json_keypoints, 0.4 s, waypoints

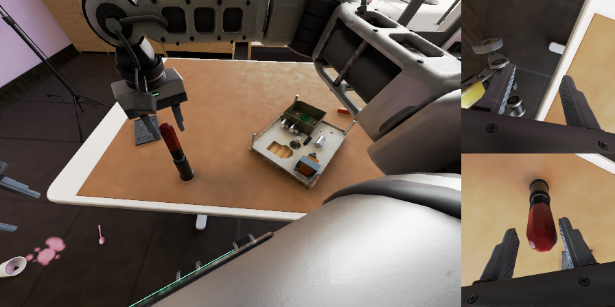R 406 -12 976, 1 1 -100, -11 99 1, 47. L 362 299 933, 0 0 -100, 91 -42 0, 52. Base. Head -25 54. Camera 106 -31 1245, 53 -25 -81, -42 -91 0
{"right": {"points": [405.1, -12.4, 1095.6, 410.1, -45.1, 975.4, 402.6, 21.9, 975.8]}, "left": {"points": [362.1, 299.3, 1053.1, 394.7, 284.1, 933.0, 329.0, 314.5, 933.2]}, "base": [0.0, 0.0, 0.000], "head": [-0.437, 0.944]}

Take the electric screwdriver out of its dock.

{"right": {"points": [407.3, -11.6, 1047.0, 412.1, -41.7, 926.9, 405.3, 19.4, 927.0]}, "left": {"points": [362.0, 299.2, 1052.9, 394.6, 284.0, 932.8, 328.9, 314.4, 933.0]}, "base": [0.1, -0.1, 0.000], "head": [-0.435, 0.944]}
